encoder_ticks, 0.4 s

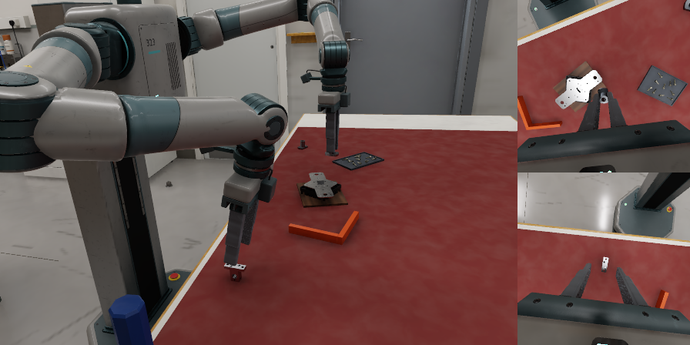R joints 79 66 -93 119 -90 88 55, 439 -369 80, -23 1 -97, 5 100 0, 60. L joints 105 29 -119 109 96 -65 64, 563 131 118, -1 0 -100, 19 98 0, 18. Torso joints 679. Base. Camera 672 -957 488, -28 88 -38, 96 27 -6
2947,2800,990,3397,1029,3051,2676,60,3238,2375,691,3285,3137,1304,2781,18,679,0,0,2048

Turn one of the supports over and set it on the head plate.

2946,2799,989,3396,1028,3049,2676,60,3224,2362,668,3344,3092,1336,3137,0,680,0,0,2048
